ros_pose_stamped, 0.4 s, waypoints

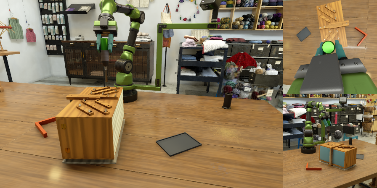R 330 22 345, 55 12 -82, 20 -98 -1, 35. Camera 1021 324 400, -93 -19 -33, -21 98 1
pose: {position: {x: 0.3297, y: 0.0217, z: 0.3447}, orientation: {x: -0.950, y: -0.094, z: -0.295, w: 0.034}}
gripper: {position: 0.0355}

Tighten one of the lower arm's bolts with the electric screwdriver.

pose: {position: {x: 0.3308, y: 0.0205, z: 0.3306}, orientation: {x: -0.950, y: -0.094, z: -0.295, w: 0.034}}
gripper: {position: 0.0255}
